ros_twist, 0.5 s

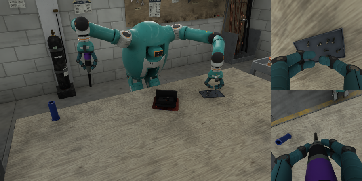R 381 -570 289, 1 0 -100, 26 97 0, 22, tips 0 -21 145, 12 17 145, -12 20 145. L 580 218 53, -7 15 -99, -65 -76 -7, 7, tips 0 13 129, 12 -11 130, -12 -11 130. Base. Camera 1411 -722 664, -81 35 -47, 41 91 -3

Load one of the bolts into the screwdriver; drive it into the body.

right_twist: {linear: {x: 0.000, y: 0.000, z: 0.000}, angular: {x: 0.00, y: 0.00, z: 0.00}}
right_gripper: {position: 0.008}
right_thumb: {thumb_x: 0.000, thumb_y: 0.000, thumb_z: 0.000}
right_index: {index_x: 0.000, index_y: 0.002, index_z: 0.001}
right_middle: {middle_x: 0.000, middle_y: 0.000, middle_z: -0.002}
left_twist: {linear: {x: -0.002, y: -0.002, z: -0.013}, angular: {x: 0.01, y: 0.00, z: 0.00}}
left_gripper: {position: 0.007}
left_thumb: {thumb_x: 0.000, thumb_y: 0.000, thumb_z: 0.000}
left_index: {index_x: 0.000, index_y: 0.000, index_z: 0.000}
left_middle: {middle_x: 0.000, middle_y: 0.000, middle_z: 0.000}
cmd_vel: {linear: {x: 0.000, y: 0.000}, angular: {z: 0.000}}
